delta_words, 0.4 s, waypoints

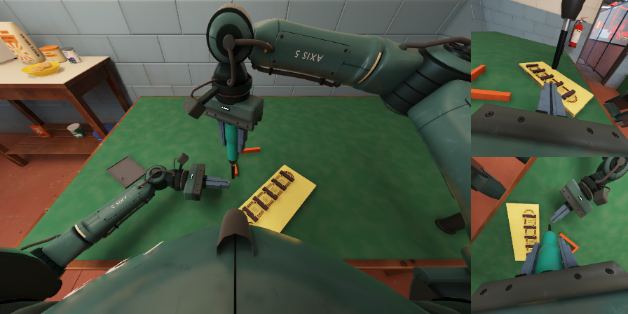R -6 257 277, 0 100 1, -86 0 50, 35. L -31 434 276, 99 16 0, 0 0 -100, 2. Base. Head 0 48. Camera 516, 0 74 67, 100 0 0

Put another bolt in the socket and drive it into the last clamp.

R up 1 ccw 1 close 34 L right 17 down 3 tipaway 0 open 2 B500500500 E499500
